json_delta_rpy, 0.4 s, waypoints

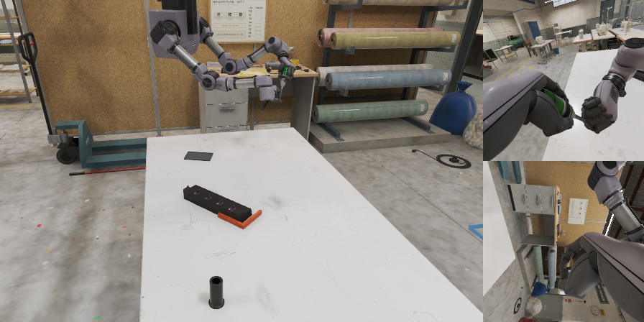R 649 1 272, 55 67 -50, -66 72 24, 0, tips 15 40 108, 21 51 110, 5 44 66, -12 41 59, -27 39 53. L 648 49 380, -11 -43 -90, -88 47 -11, 27, tips 14 -25 124, 22 -67 125, 5 -68 125, -12 -43 56, -28 -40 51. Base. Camera 1044 -1872 831, -28 85 -45, 95 32 2

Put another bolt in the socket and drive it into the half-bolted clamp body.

{"right": {"position": {"x": 0.4, "y": 0.0, "z": 0.3}, "thumb": {"thumb_x": 3.0, "thumb_y": 4.0, "thumb_z": -2.0}, "index": {"index_x": -0.5, "index_y": -4.1, "index_z": -3.5}, "middle": {"middle_x": 0.0, "middle_y": 0.0, "middle_z": -0.1}, "ring": {"ring_x": 0.0, "ring_y": 0.0, "ring_z": -0.6}, "little": {"little_x": 0.2, "little_y": 0.1, "little_z": -0.1}}, "left": {"position": {"x": 2.8, "y": -0.8, "z": 1.2}, "rotation": {"roll": 0.5, "pitch": -0.8, "yaw": -1.8}, "grip": 0.13, "thumb": {"thumb_x": 3.9, "thumb_y": -29.9, "thumb_z": -10.9}, "index": {"index_x": 0.0, "index_y": 15.2, "index_z": -5.0}, "middle": {"middle_x": -1.0, "middle_y": 15.1, "middle_z": -6.8}, "ring": {"ring_x": 0.2, "ring_y": 0.8, "ring_z": 0.5}, "little": {"little_x": 0.3, "little_y": 0.5, "little_z": 0.5}}, "base": {"forward": 0.1, "left": 0.1, "turn_left": 0.0}}
